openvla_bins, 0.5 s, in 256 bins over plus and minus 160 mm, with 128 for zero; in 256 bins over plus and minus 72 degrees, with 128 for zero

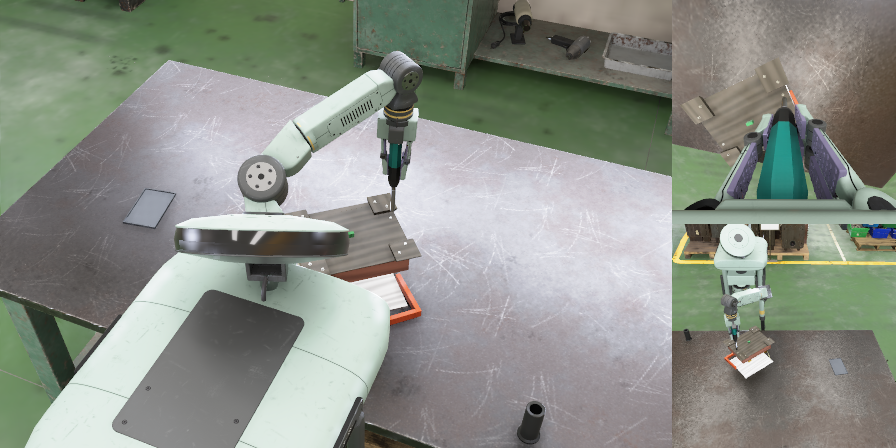R 133 -129 1737, 0 73 68, 99 9 -10, 27. Base. Camera 1448, -1 -73 -69

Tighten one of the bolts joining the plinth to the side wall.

129 129 130 127 53 58 0 128 128 128
